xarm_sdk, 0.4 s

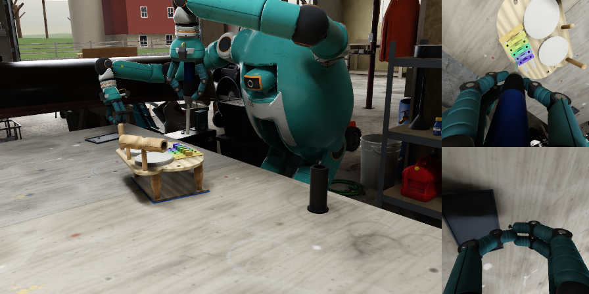R 484 -451 64, -2 29 -96, -15 95 28, 0, tips 0 -6 128, 12 4 130, -12 4 130. L 525 127 243, -4 -11 -99, 69 -72 5, 17, tips 0 18 145, 12 -18 146, -12 -14 147. Base. Camera 1105 1008 383, -59 -76 -26, -79 62 -3
right.set_servo_cartesian([483.5, -451.3, 64.2, 163.4, 1.6, -171.4])
right.set_gripper_position(0)
right.move_thumb(0.0, -5.8, 128.3)
right.move_index(11.5, 4.4, 129.7)
right.move_middle(-11.5, 4.4, 129.8)
left.set_servo_cartesian([525.5, 126.6, 243.2, 177.1, 6.0, 43.6])
left.set_gripper_position(113)
left.move_thumb(0.0, 17.7, 144.7)
left.move_index(11.5, -17.9, 145.7)
left.move_middle(-11.5, -14.5, 146.8)
base.move(0.0, 0.0, 0.0)

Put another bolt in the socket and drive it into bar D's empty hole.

right.set_servo_cartesian([481.7, -393.7, 78.5, 160.5, 19.9, -133.1])
right.set_gripper_position(3)
right.move_thumb(0.0, -5.3, 128.3)
right.move_index(11.5, 3.2, 129.1)
right.move_middle(-11.5, 3.3, 129.2)
left.set_servo_cartesian([512.1, 81.9, 247.9, 172.9, 8.9, 43.1])
left.set_gripper_position(14)
left.move_thumb(0.0, -8.3, 131.6)
left.move_index(11.5, 9.0, 132.7)
left.move_middle(-11.5, 0.4, 140.8)
base.move(0.0, 0.2, 0.0)
